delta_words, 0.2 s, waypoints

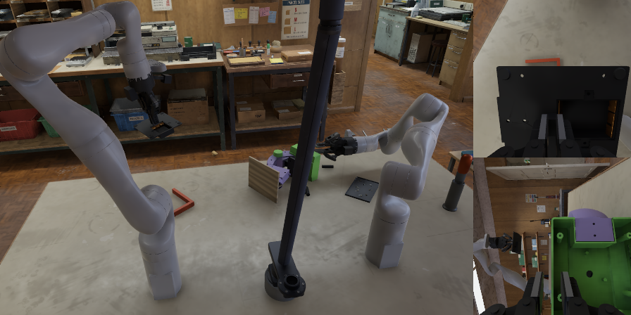R 333 696 1272, -98 -4 -18, -3 100 -3, 18. L -278 423 1010, 12 99 10, 65 0 -76, 7. Camera 813, -2 50 87, 100 3 0

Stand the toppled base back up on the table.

R left 22 near 1 cw 1 L right 0 close 7
